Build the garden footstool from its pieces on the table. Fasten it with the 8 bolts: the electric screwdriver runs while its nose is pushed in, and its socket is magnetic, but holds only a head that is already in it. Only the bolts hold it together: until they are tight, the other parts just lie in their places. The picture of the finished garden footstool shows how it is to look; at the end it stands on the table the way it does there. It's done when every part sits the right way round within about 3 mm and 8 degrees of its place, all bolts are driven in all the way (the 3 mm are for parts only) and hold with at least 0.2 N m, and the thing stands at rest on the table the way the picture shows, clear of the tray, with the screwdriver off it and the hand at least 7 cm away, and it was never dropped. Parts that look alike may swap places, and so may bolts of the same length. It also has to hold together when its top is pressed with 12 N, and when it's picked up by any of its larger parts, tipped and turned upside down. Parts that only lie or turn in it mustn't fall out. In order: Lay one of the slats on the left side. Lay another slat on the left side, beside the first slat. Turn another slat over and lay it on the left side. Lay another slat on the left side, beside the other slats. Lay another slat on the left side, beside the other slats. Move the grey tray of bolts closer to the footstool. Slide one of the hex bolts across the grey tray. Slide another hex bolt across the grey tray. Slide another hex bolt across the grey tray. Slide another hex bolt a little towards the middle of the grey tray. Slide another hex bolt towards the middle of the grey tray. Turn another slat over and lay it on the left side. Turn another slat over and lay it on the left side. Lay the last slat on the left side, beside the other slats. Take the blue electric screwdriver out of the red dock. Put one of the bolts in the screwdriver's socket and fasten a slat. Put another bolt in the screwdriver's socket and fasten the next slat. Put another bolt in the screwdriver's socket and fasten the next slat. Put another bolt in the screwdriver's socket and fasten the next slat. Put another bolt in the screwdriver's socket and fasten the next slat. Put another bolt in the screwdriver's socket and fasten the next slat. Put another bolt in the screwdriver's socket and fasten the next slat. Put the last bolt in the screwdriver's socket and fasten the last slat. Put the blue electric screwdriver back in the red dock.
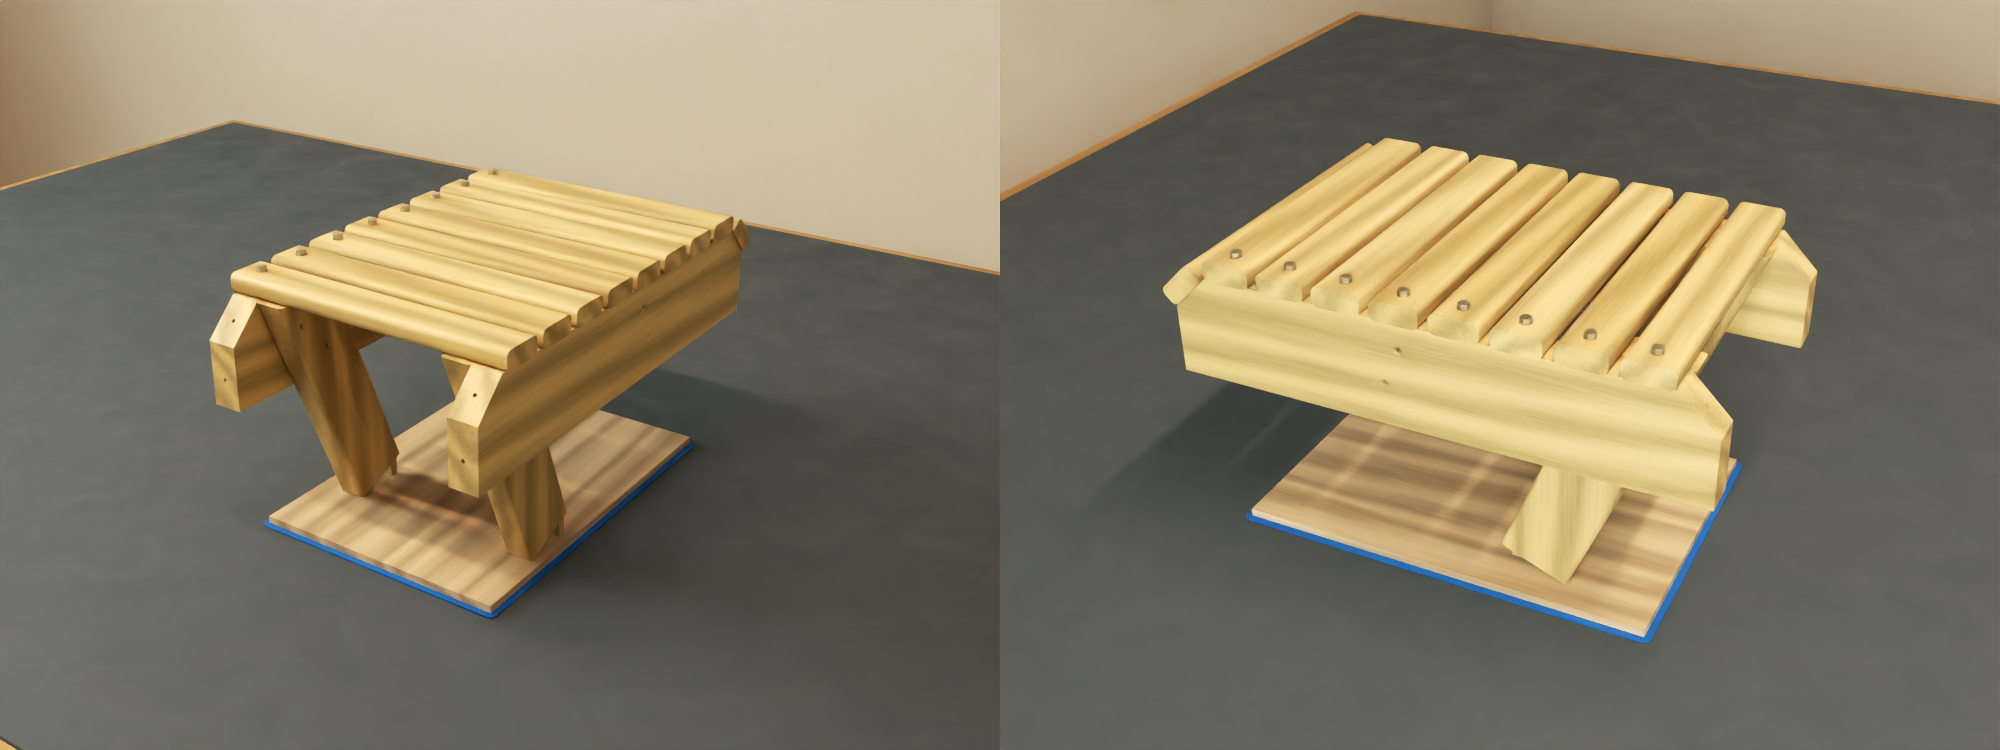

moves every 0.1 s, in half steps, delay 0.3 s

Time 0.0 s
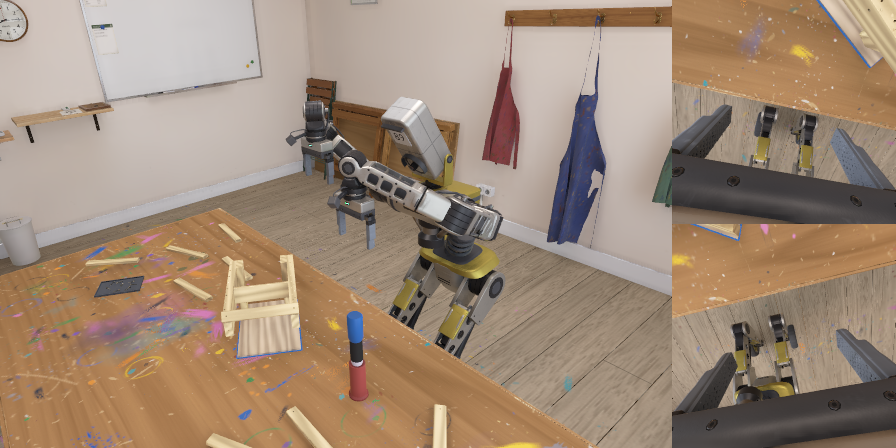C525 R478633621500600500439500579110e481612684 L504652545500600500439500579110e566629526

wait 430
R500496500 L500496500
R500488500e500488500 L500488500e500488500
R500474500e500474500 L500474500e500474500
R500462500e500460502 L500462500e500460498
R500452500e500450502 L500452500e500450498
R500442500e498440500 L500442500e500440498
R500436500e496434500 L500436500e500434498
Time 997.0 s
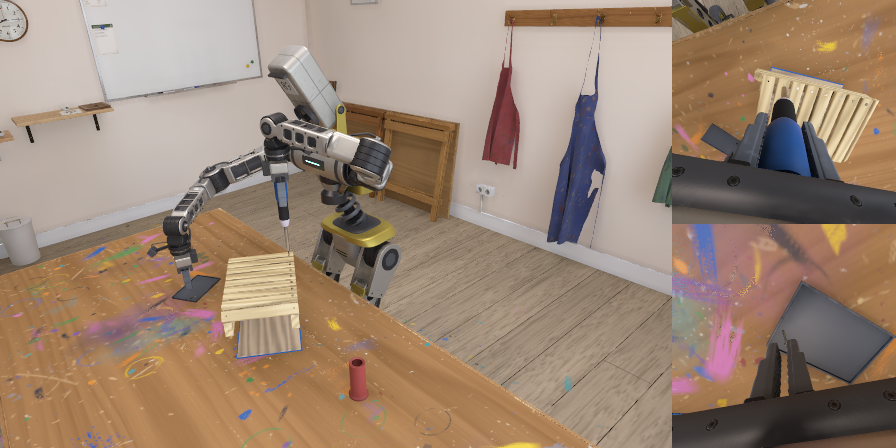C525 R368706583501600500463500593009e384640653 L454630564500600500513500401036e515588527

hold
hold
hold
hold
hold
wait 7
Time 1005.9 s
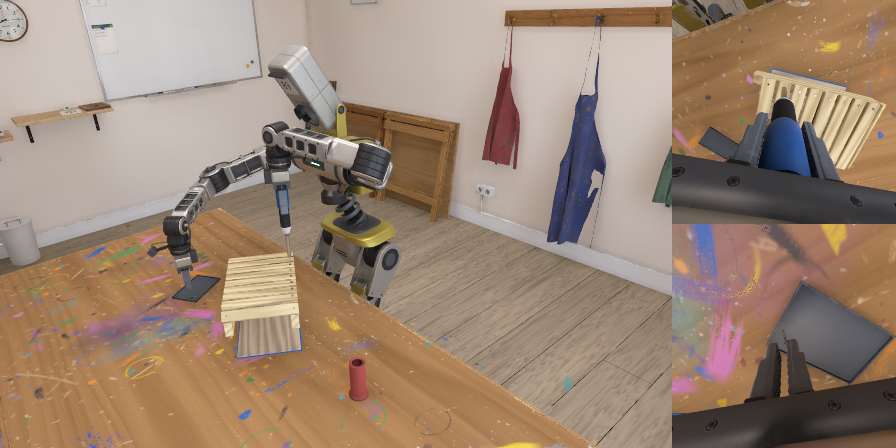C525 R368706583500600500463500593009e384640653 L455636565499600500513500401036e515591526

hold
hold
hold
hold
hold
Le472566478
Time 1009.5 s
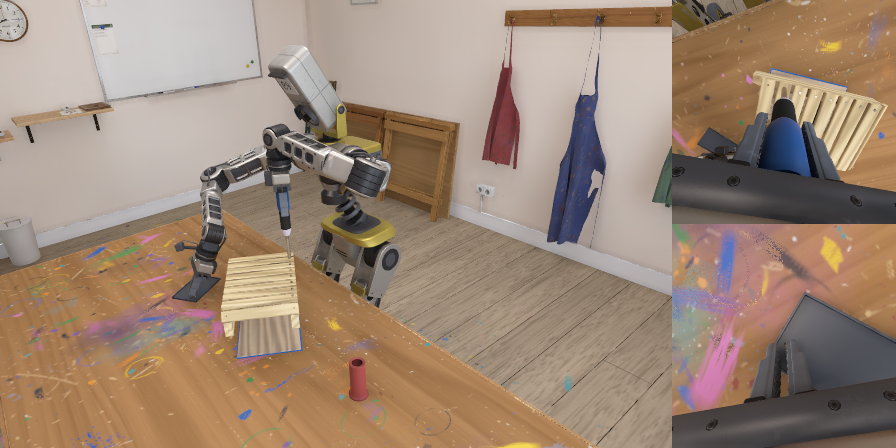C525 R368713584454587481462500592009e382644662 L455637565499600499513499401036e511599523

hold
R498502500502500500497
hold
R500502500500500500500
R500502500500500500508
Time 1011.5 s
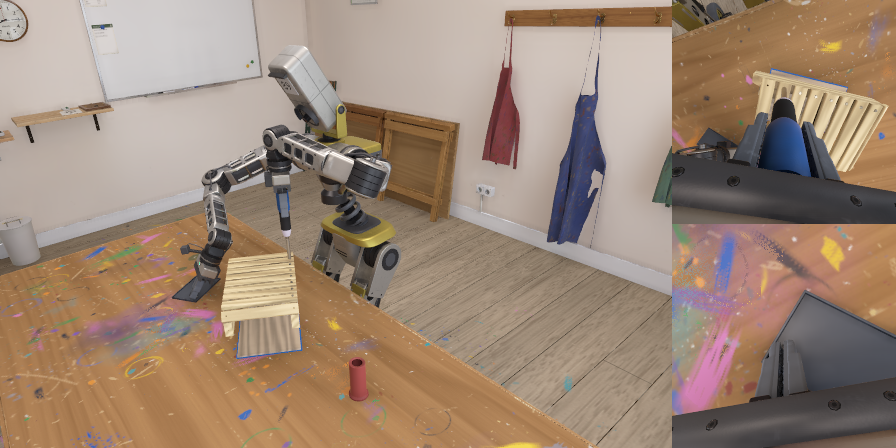C525 R368716583449584480462499592002e383646661 L455638565499600499513500401036e511600523

R502500506
R500502504
hold
R500502500500500500514
R500502498500500500510
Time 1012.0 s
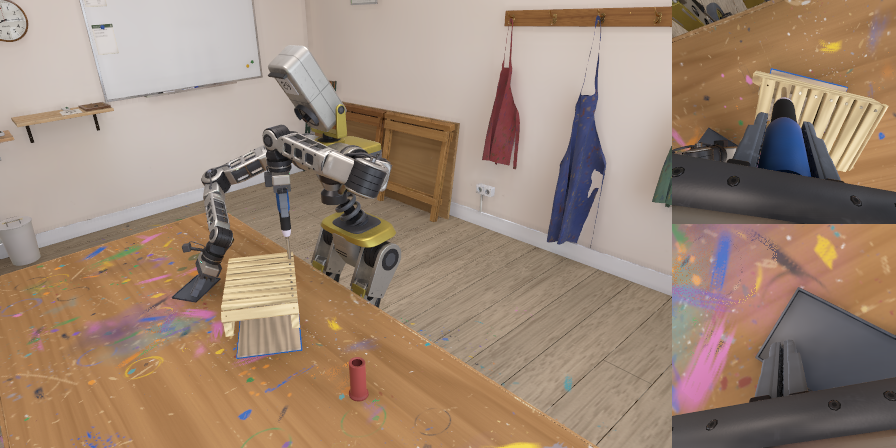C525 R369715586449584480462499592002e382645663 L455638565499600499513500401036e511600523

hold
hold
R500500500502500496500
R500500500503500490500
R498500500509500479500
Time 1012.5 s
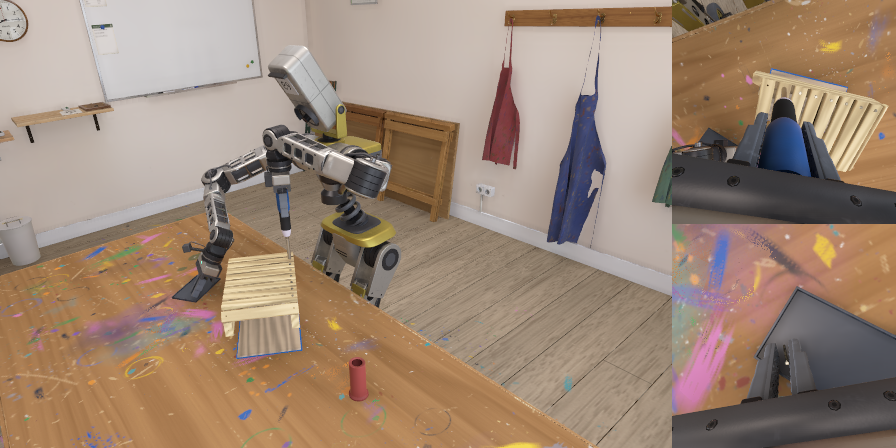C525 R369715586449584480462499592012e382645663 L455638565499600499513500401036e511600523

R498502500514500467500
R498502498515500459500
R500504498517500457500
R500502498517500459500
R500502500515500463500
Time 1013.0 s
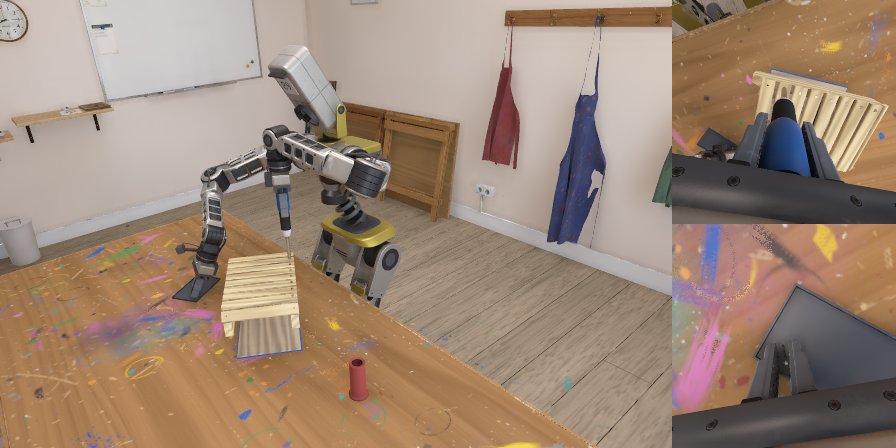C525 R369716586462591485462499592012e381644663 L455638565499600499513500401036e511600523

R502502500512500469500
R502504500507500481500
R500506500503500492500
R500508500
hold
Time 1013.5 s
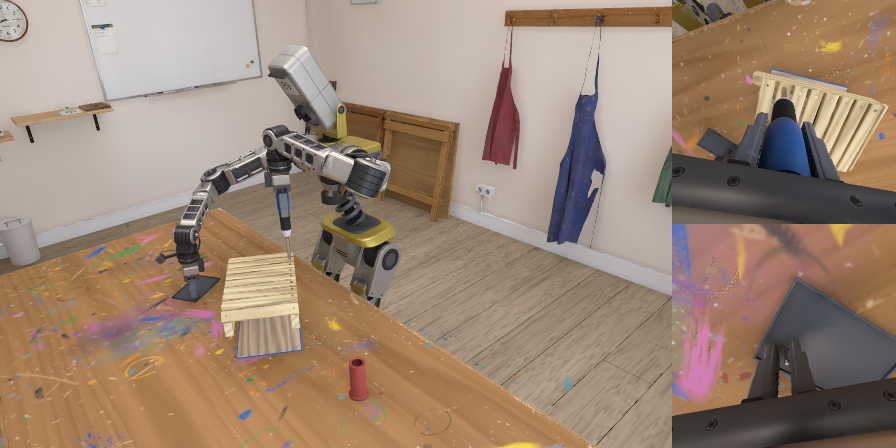C525 R369716586496600499462500592012e384643655 L455638565499600499513500401036e511600523

R500502500500500500500
R500502500500500500497
hold
hold
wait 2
R498502498500500500497
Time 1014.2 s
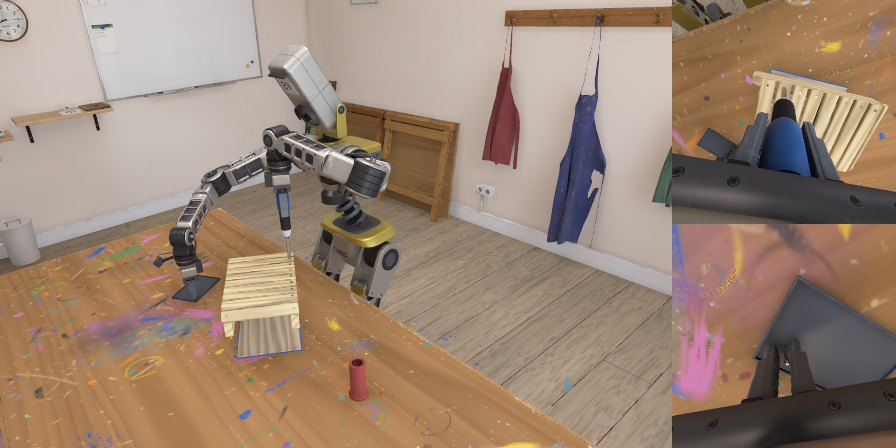C525 R369717586500600500462500592012e384644654 L455638565499600499513500401036e511600523

hold
R500502500500500500497
hold
hold
R500502498500500500508
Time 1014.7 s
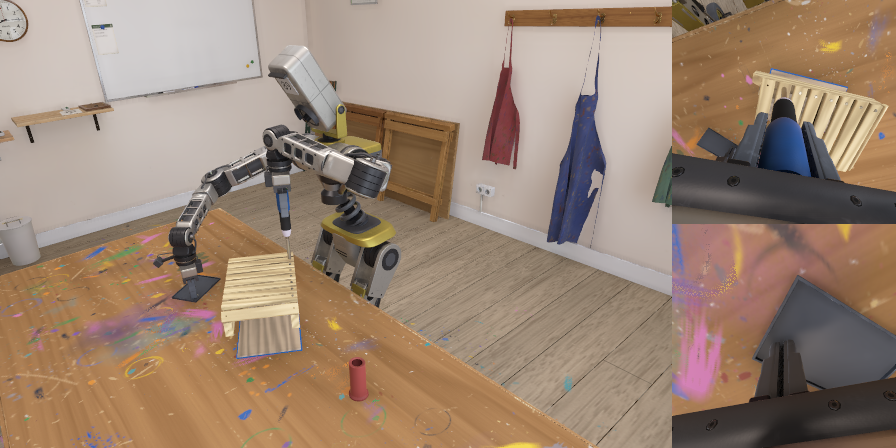C525 R369717586500600500462500592002e384644654 L455638565499600499513499401036e511600523

hold
hold
hold
hold
hold
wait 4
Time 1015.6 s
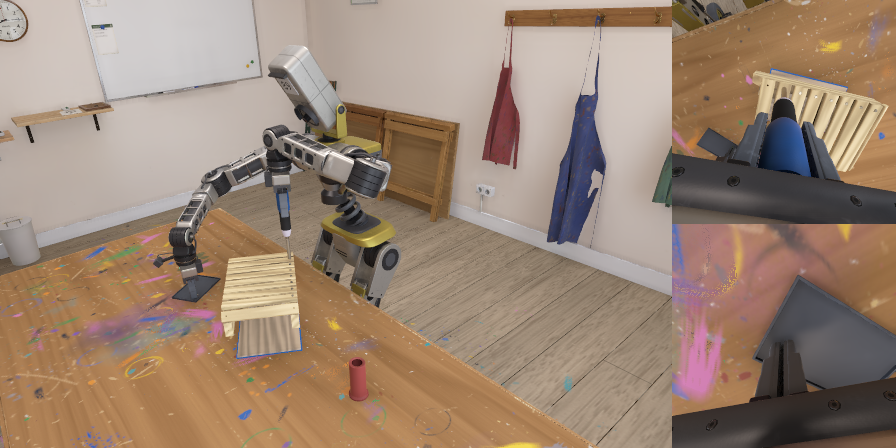C525 R369717586500600500462500592002e384644654 L455638565499600499513500401036e511600523

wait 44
L500508500
R500492500 L500504500
R500478500498504498500 L500498500
R506460500485516493500 L500486500
R516450499473530488500 L498474500
R522454500465542480500 L488446503
R528464500462548473500 L475424510e480444523
R528472500460550467500 L449428518e462434533
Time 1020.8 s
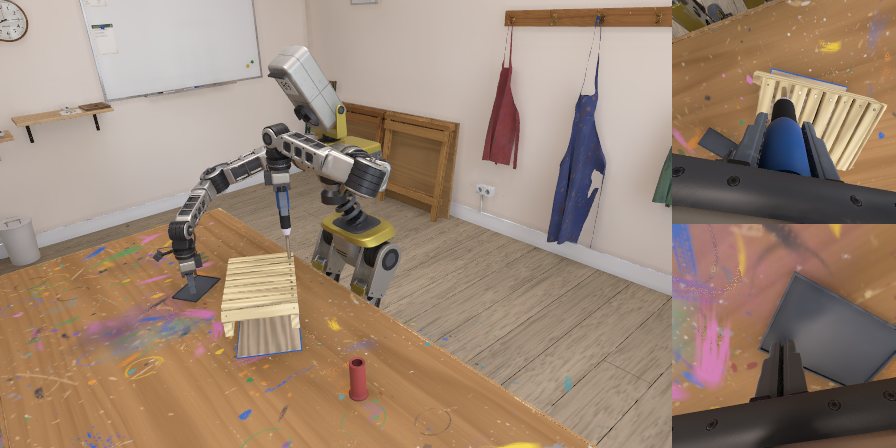C525 R370711586503600493469508595002e383642657 L455636565499600500513500401036e511599523

R528474500461548465500 L425448523e447436542
R528478500463546461500 L410470526
R526478498463544457500 L404484525
R526478500465540452500 L404498527
R528480500466538450500 L404506529e425494547
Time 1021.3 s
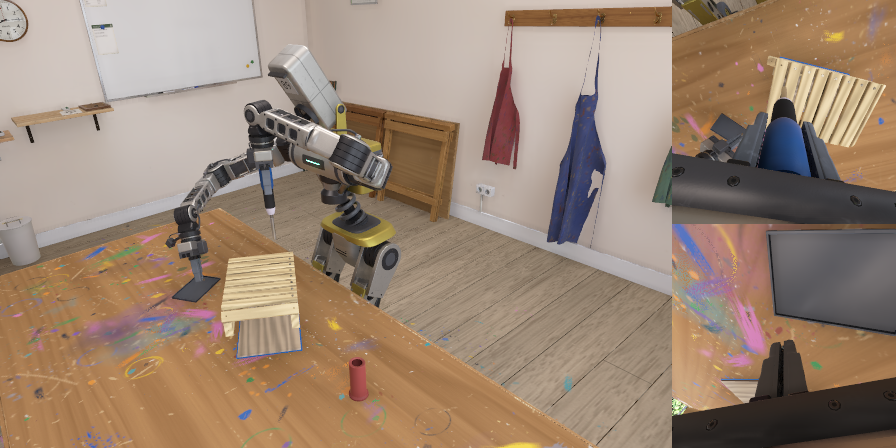C525 R377702586517588455518542589002e380645679 L442621569500600500513500401036e502587530

R530482500468534446500 L406518529
R528482500468530444500 L406528527
R528482498470526442500 L410540524
R528482498472524440500 L418550526
R528482496472518440500 L431562523
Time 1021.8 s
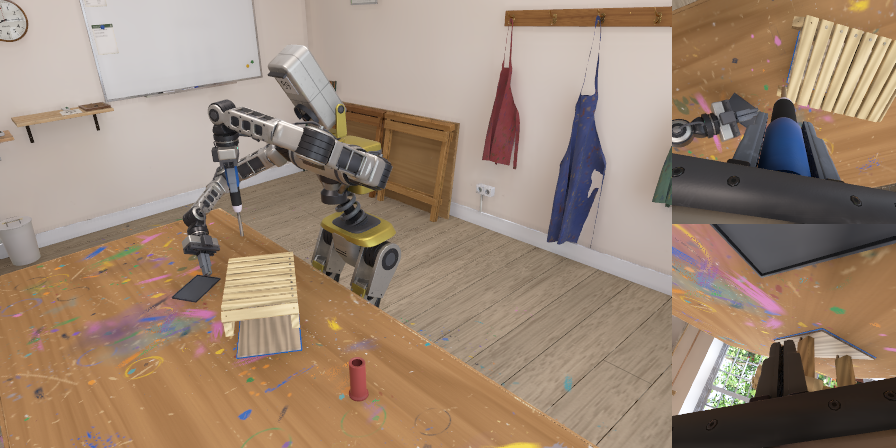C525 R385696586529557424567544559002e385653696 L417622576500600500513500401036e481583543

R526486496474514444500 L445570518
R523488490479510451500 L463566509
R521490486481506461500 L480556503
R517494485488502475500 L494538500
R513498487495500488500 L500524500
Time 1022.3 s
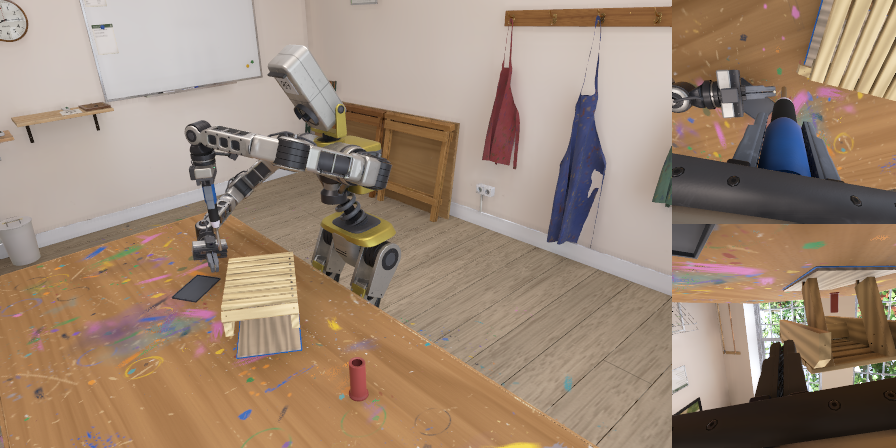C525 R392692585534519408592512537002e395666702 L398637582500600500513500401036e465591554

R507498491498500496500 L500510500
hold
hold
hold
hold
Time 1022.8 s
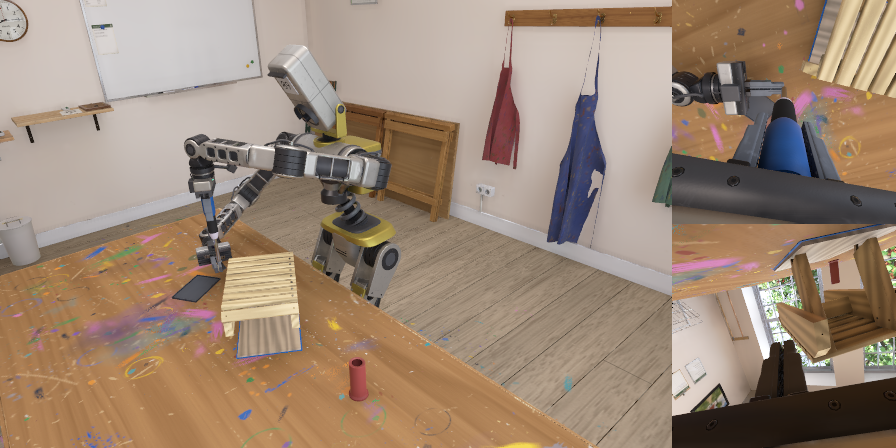C525 R395691582535506406594500535002e401673699 L396645582500600500513500401036e463596554

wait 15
L498500500
L496500500
L494506500
L494512500
L496512500
L498508502
L500508502
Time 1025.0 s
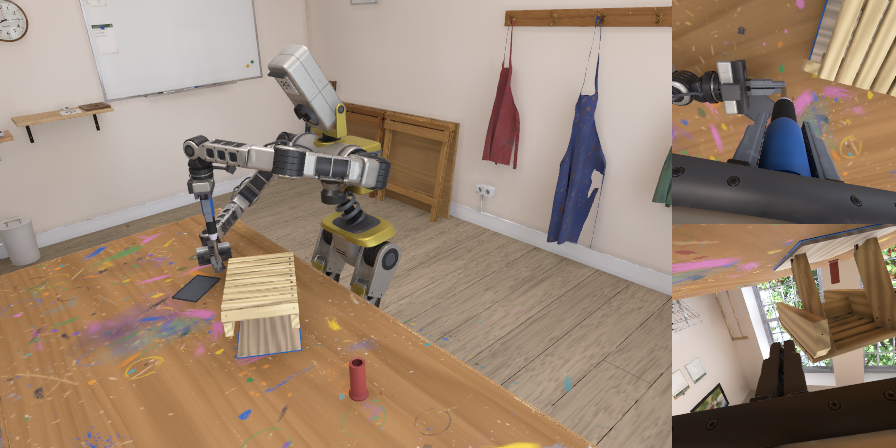C525 R395691582535506406594500535002e401673699 L395646582500600500513500401036e462597555

L500508500
L500508500
L500508500
L500512500
L498514498
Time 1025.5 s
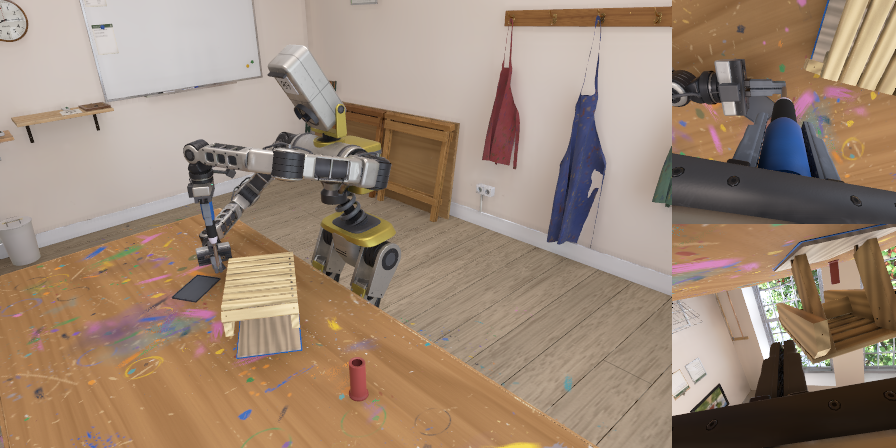C525 R395691582535506406594500535002e401673699 L395649582500600500513500401036e461598555

L500512496
hold
L504504500
L504504502
R500494500 L502504502
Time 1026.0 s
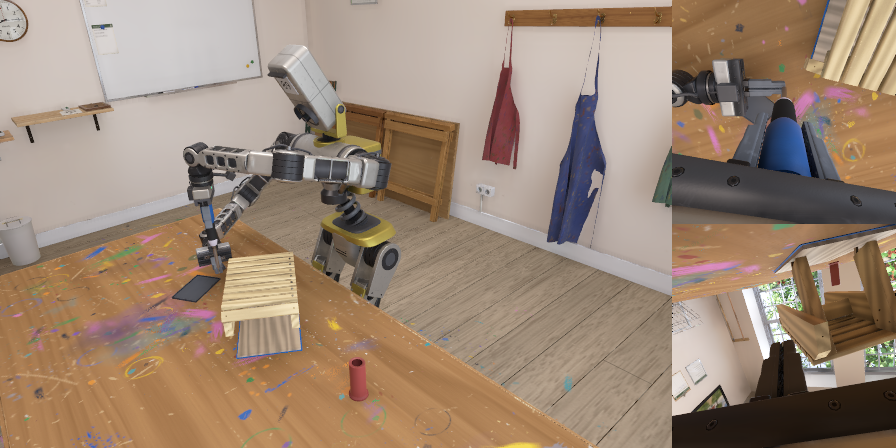C525 R395692582535507406594500535002e401673699 L395651582500600500513500401036e461599554

L500504504
R500496500498500500508 L498504504500500500500
R500496500498500500508 L498502502
L500502500
L502500500
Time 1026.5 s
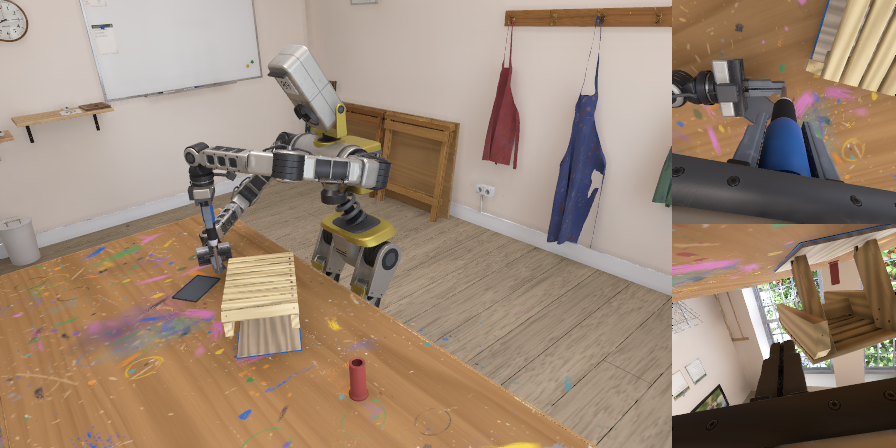C525 R395691582535507406594500535002e401673699 L395651582499600500513500401036e461599554

L502496500
L502494500
hold
L500498500
hold
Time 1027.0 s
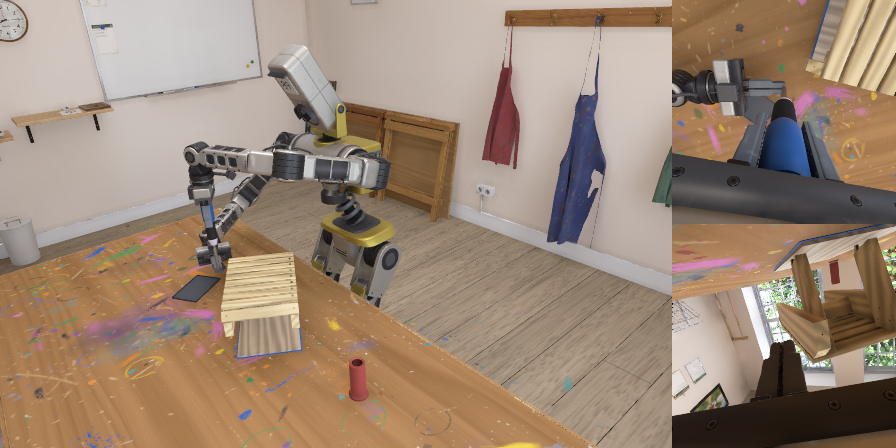C525 R395691582535506406594500535002e401673699 L395650582499600500513500401036e462599554

hold
hold
hold
hold
hold
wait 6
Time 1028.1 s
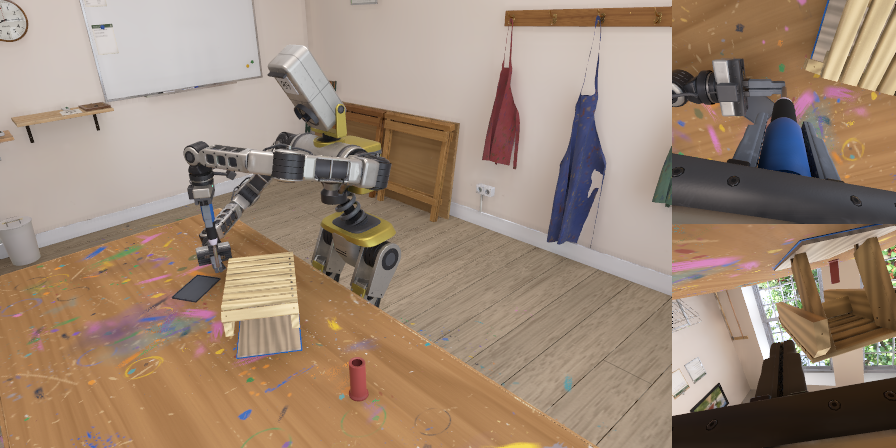C525 R395691582535506406594500535002e401673699 L395650582499600500513500401036e462599554

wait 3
R500500500502500500514
R500500500502500500507
R500500500500500500500
R502500500500500500497
hold
R500500500
R498500504 L500494500
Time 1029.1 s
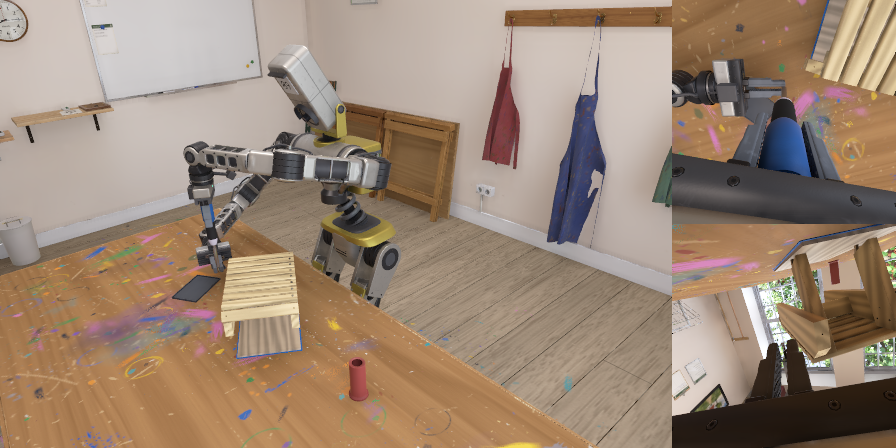C525 R395691582535506406594500535008e401673699 L395650582499600500513500401036e462599554

R495498512 L502484500
R490496527502500506500 L502468500
R481486549509498517503 L504440498
R475476566518496529500 L510418497
R471466572525494540497 L526402496
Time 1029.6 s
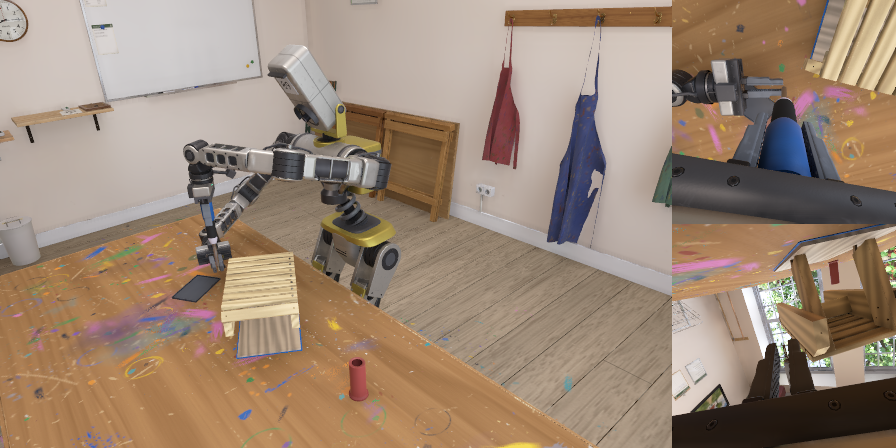C525 R394691583535507406594500535011e401672700 L395648582499600500513500401036e462598554

R473462572529490546500 L542402493
R473458568532486550500 L562412492
R473458568532482550500 L578428491
R475456568533480548500 L591444486e571464455
R477456568535478546536 L601458483
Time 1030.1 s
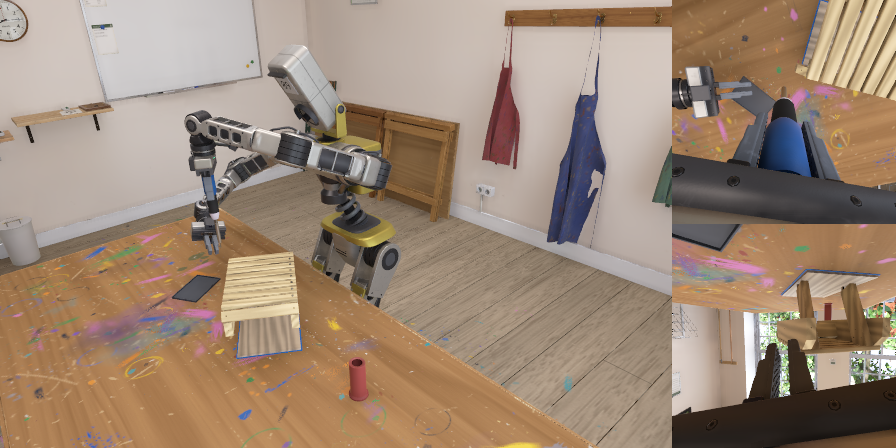C525 R388683601533537413588523542010e393653715 L402626581499600500513500401036e466588555

R477456568535474544500 L607474482
R477454568537470543500 L607486484e593478455
R475454568537468541500 L607502486
R473454568539466537500 L605516489
R473454566540464533500 L595534489
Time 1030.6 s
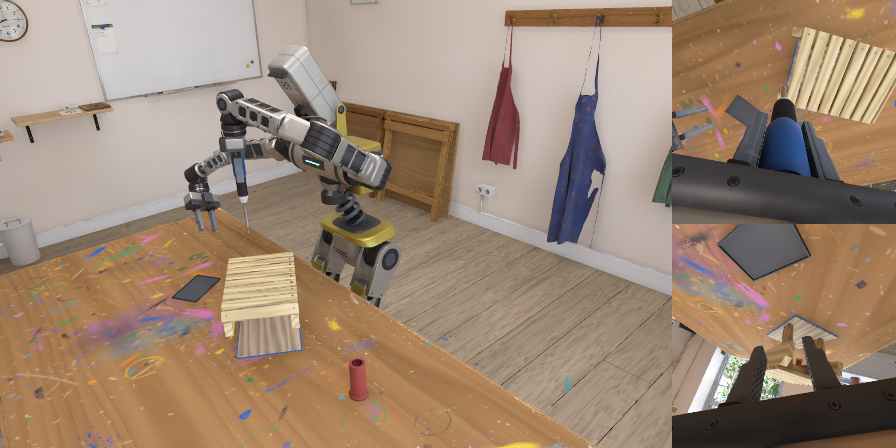C525 R381671619524573436562539568046e391634723 L427615577499600500513500401036e485581543

R474454564542462531500 L580544490e568520467
R476454564542462527500 L552552492
R478456558540462523500e480482469 L528550496
R481464547533468516500 L512538497
R489470537527476510500 L504522500500500500500
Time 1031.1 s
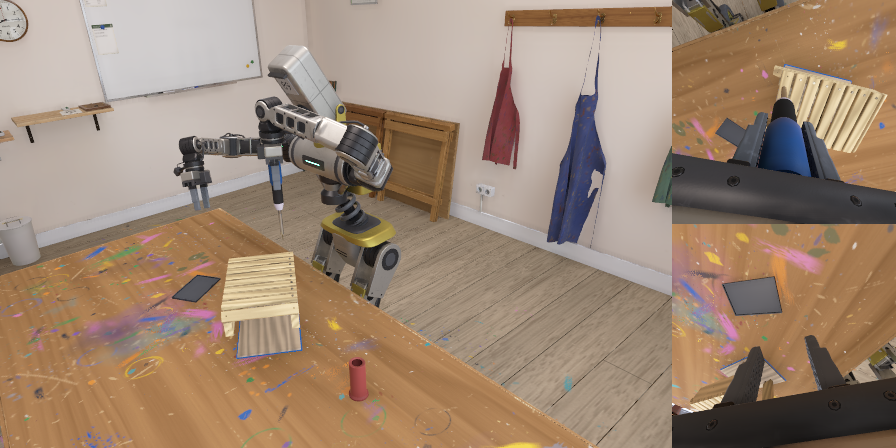C525 R373659637509596473525524594046e387629719 L452622574499600500513500401036e507582532

R494480525519482507500e491484487
R495488514512488503500
R499494508506496502500
hold
hold
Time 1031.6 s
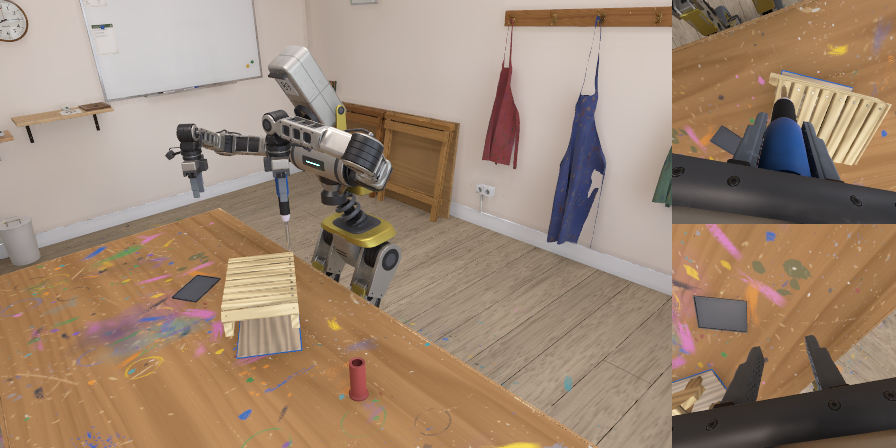C525 R370651648500600498501502600046e384625713 L454630573499600500513500401036e510586529

hold
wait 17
L500502500
L500506500
L500508500
L500508500
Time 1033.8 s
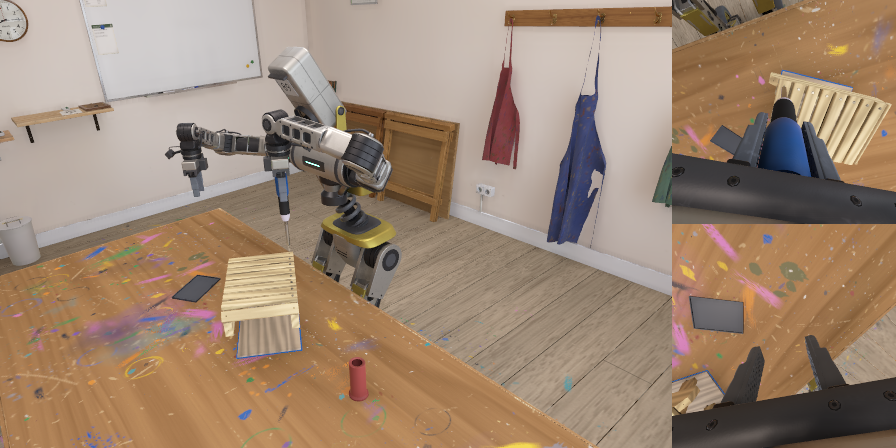C525 R369650648500600500500500600046e384624713 L454629573499600500513500401036e510586529

L500506500
hold
L500500500
L500502500
L500504500
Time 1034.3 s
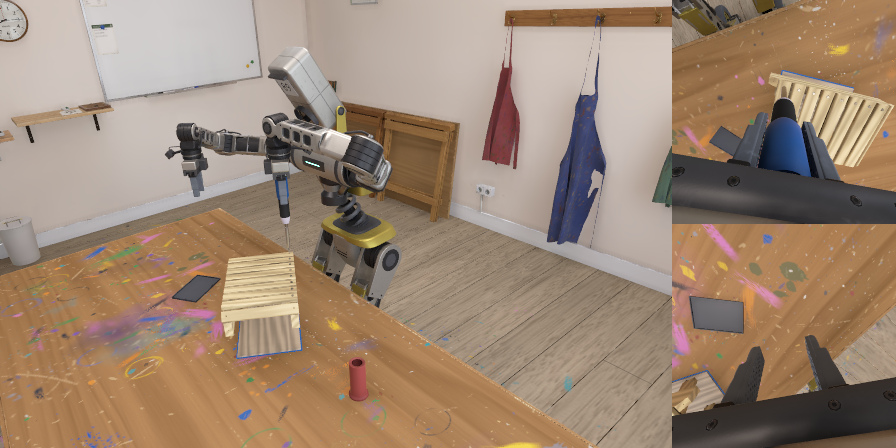C525 R369650648500600500500500600046e384624713 L454632573499600500513500401036e510587529

L502504500
L502502500
L500500500
hold
hold
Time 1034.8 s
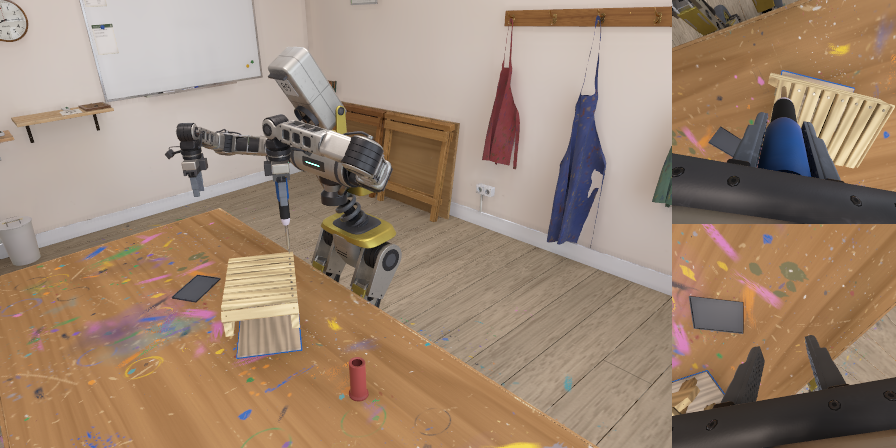C525 R369650648500600500500500600046e384624713 L454633573499600500513500401036e510588529

hold
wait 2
L500502500
L500504500
L500504500
L500504500
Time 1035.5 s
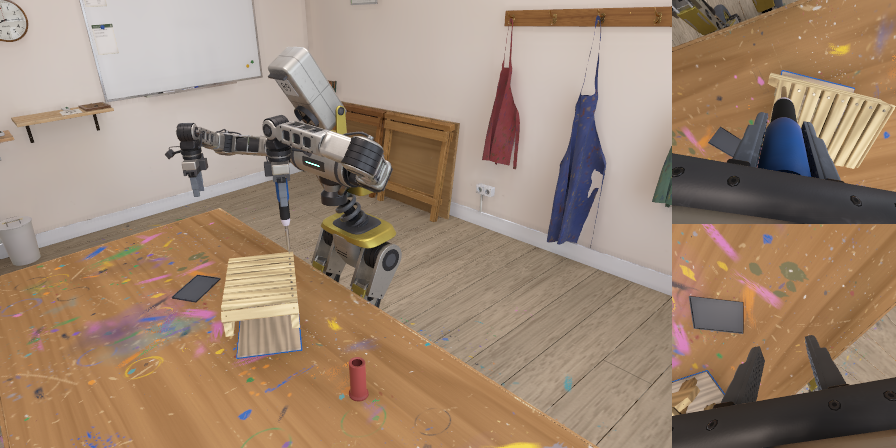C525 R369650648500600500500500600046e384624713 L454633573499600500513500401036e510588529

L500504500
L500502500
L500502502
L502504502
L500504500
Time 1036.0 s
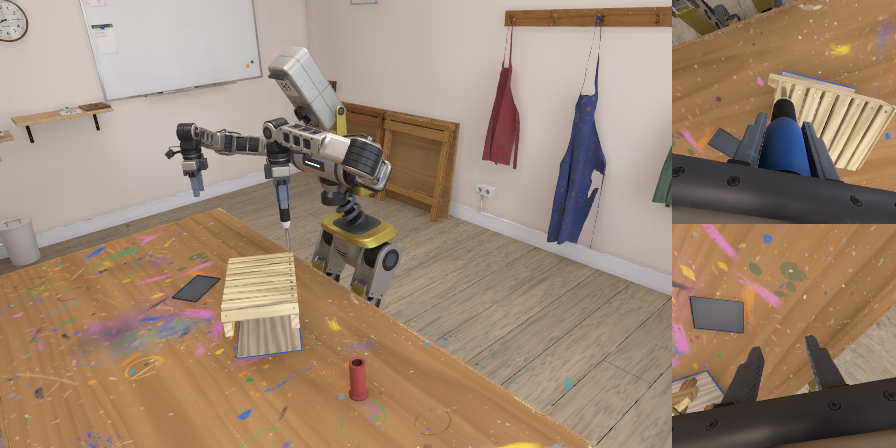C525 R369650648500600500500500600046e384624713 L454635573499600500513500401036e510588528

L500504500
L500506500
hold
L502506500
hold
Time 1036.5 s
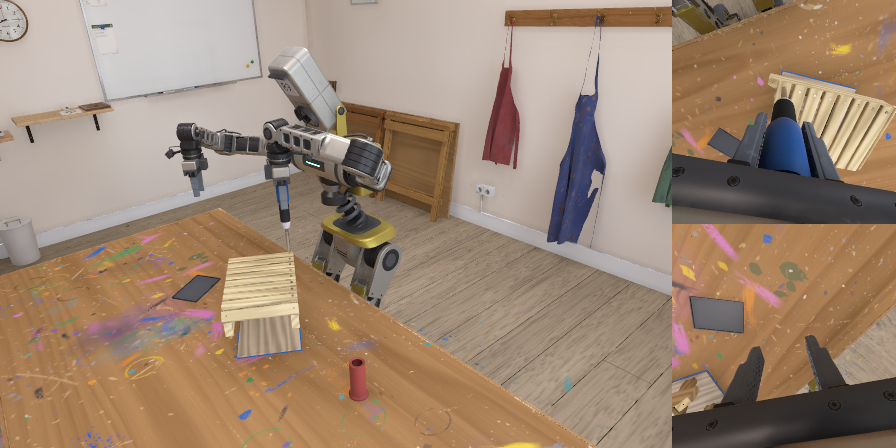C525 R370650648500600500500500600046e384624713 L454635573499600500513500401036e510589528

L500506500
L500506500
L500508500
hold
hold
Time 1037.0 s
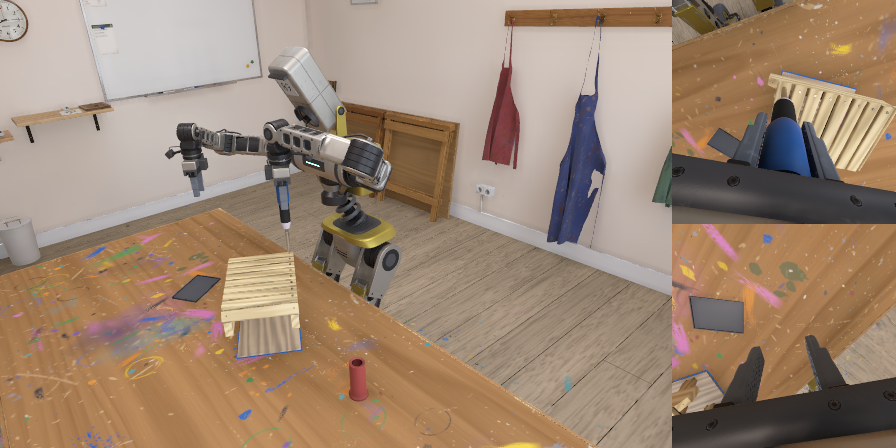C525 R370650648500600500500500600046e384624713 L454636573499600500513500401036e510589528

hold
hold
hold
L500508500
hold
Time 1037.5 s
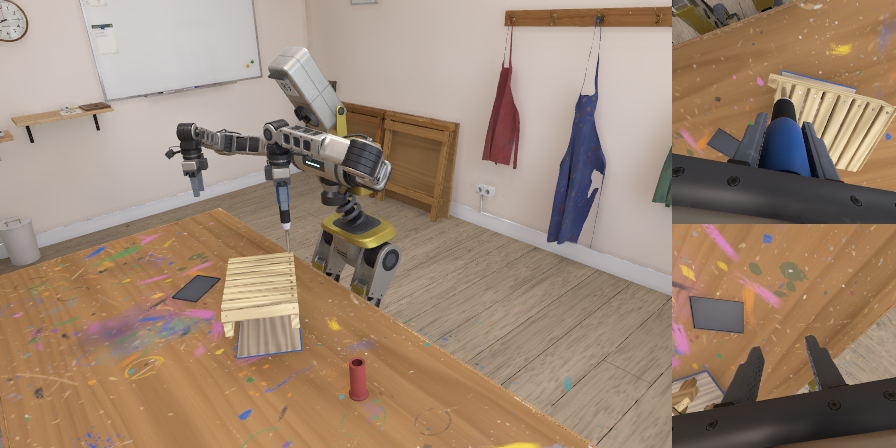C525 R370650648500600500500500600046e384624713 L454636573499600499513500401036e510589528

hold
hold
L500508500
hold
hold
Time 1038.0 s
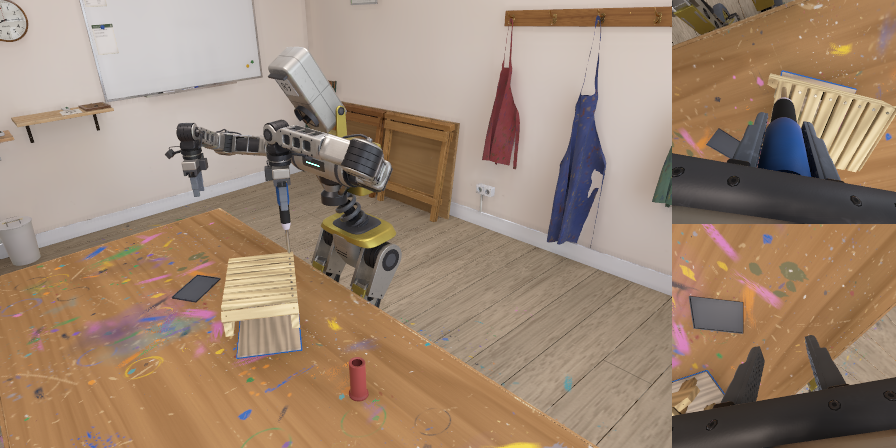C525 R370650648500600500500500600046e384624713 L454636573499600499513500401036e510589528

hold
L502508500
hold
hold
L500508498
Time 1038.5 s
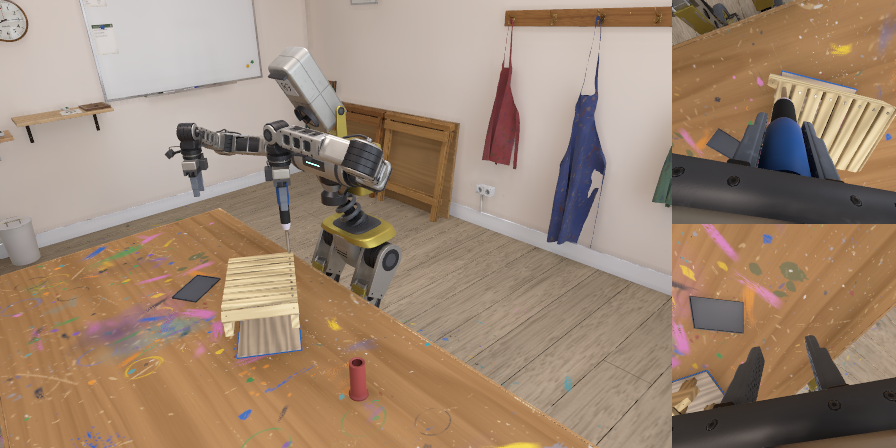C525 R370650648500600500500500600046e384624713 L454637573499600499513500401036e510589528

hold
hold
L500508500
hold
hold
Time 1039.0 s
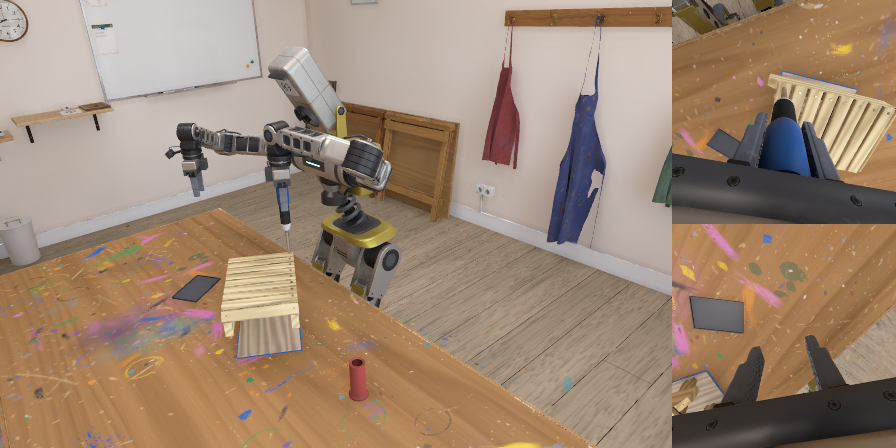C525 R370650648500600500500500600046e384624713 L454637573499600500513500401036e510589528

L500508500
hold
hold
L500510500
hold
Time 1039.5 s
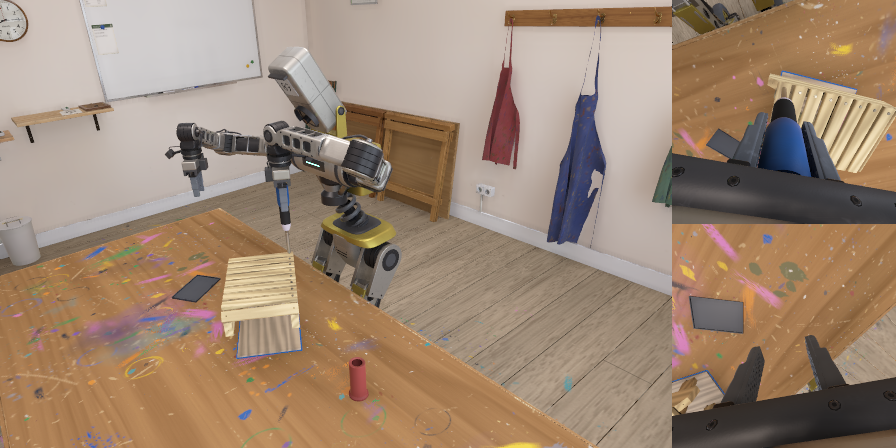C525 R370650648500600500500500600046e384624713 L454637573499600499513500401036e510589528

hold
hold
hold
hold
hold
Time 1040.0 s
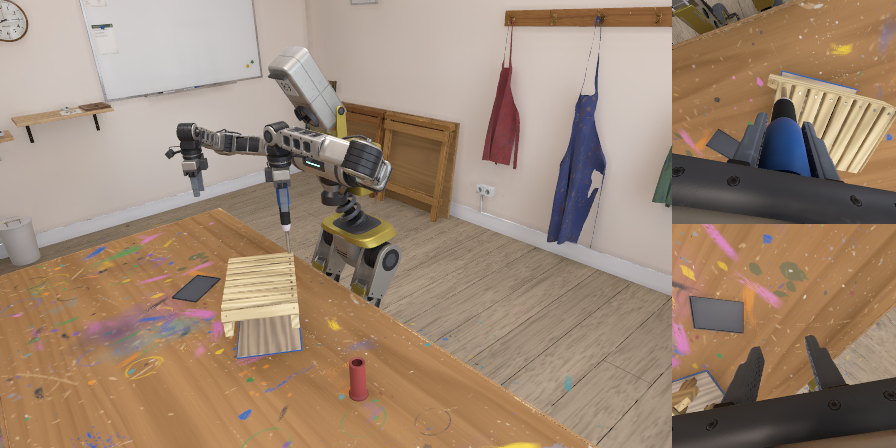C525 R370650648500600500500500600046e384624713 L454637573499600499513500401036e509589528

hold
L500508498
hold
L500508500
L500508500
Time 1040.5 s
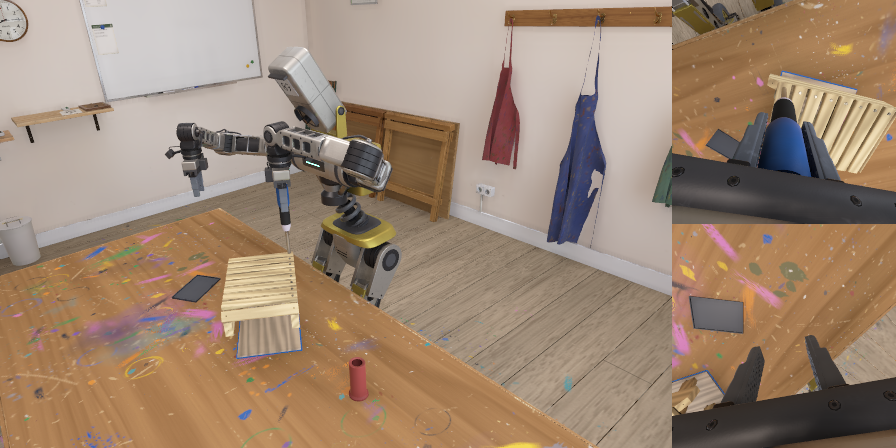C525 R370650648500600500500500600046e384624713 L454637573499600499513500401036e509589528

hold
hold
hold
hold
Le422658467
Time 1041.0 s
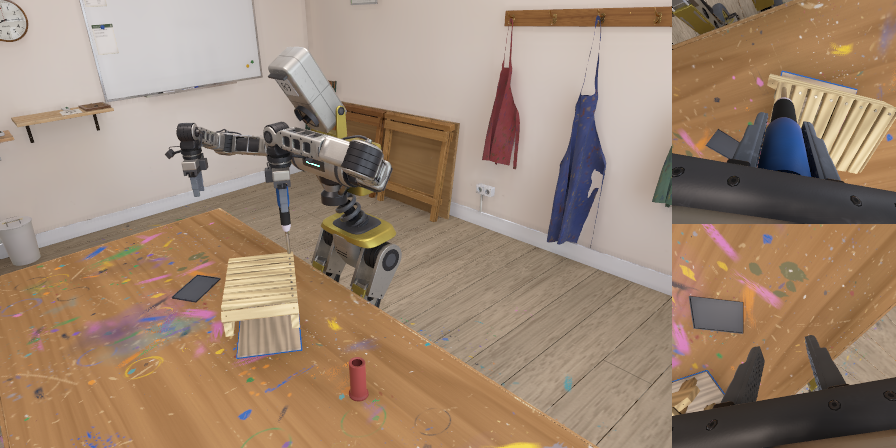C525 R370650648500600500500500600046e384624713 L454638573499600499513500401036e509590528

hold
hold
hold
L502508500
hold
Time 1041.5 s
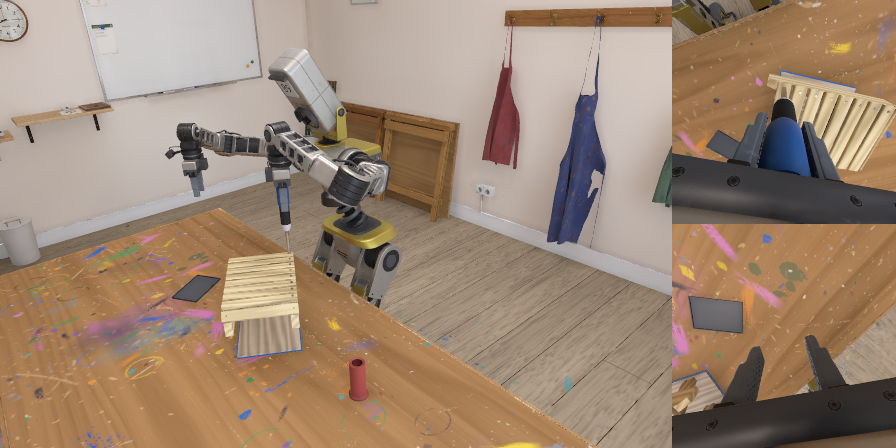C525 R369650649500600500500500600046e383625713 L454638574499600499513499401036e501604524

hold
hold
hold
L500510500
hold
